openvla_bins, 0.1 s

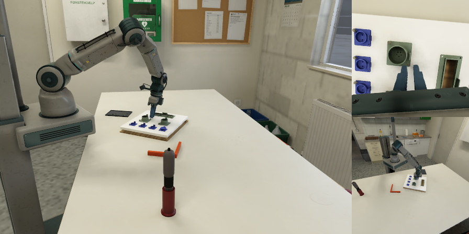R -135 -10 1505, -20 90 38, 21 -34 92, 12. Base. Camera 569, 2 -94 -34

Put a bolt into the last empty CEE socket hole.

128 122 137 126 131 121 28 128 128 128
